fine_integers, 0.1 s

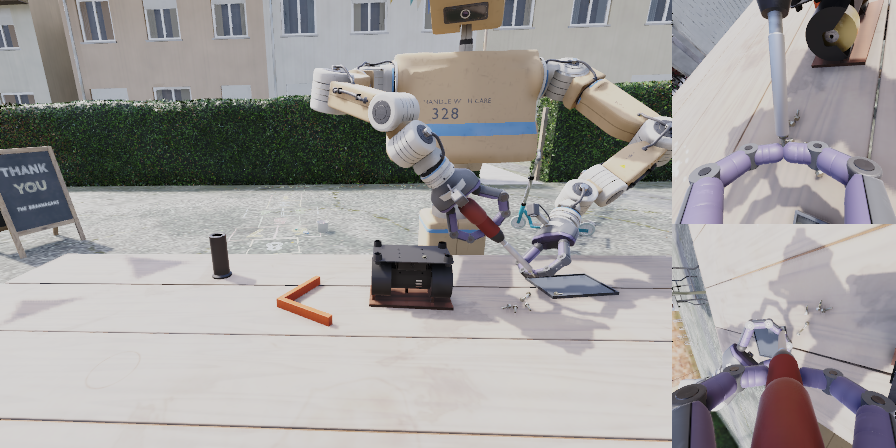R 473 -41 150, -3 70 -72, -13 -71 -69, 23, tips 0 -20 129, 0 19 130. L 478 48 54, 60 -58 -55, -80 -41 -44, 0, tips 0 7 129, 0 -7 129. Base. Camera 1154 -297 366, -96 -7 -28, -7 100 -2
47289,-4116,14987,-23683,1354,1016,2261,0,-2014,12949,0,1907,12996,47755,4827,5380,21117,-16474,14277,0,0,683,12851,0,-739,12870,0,0,0

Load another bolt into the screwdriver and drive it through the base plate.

47334,-4012,15040,-23687,1212,967,772,0,-714,12249,0,-213,11788,47748,4786,5426,21109,-16473,14286,0,0,-300,12319,0,1257,11070,-1,8,1
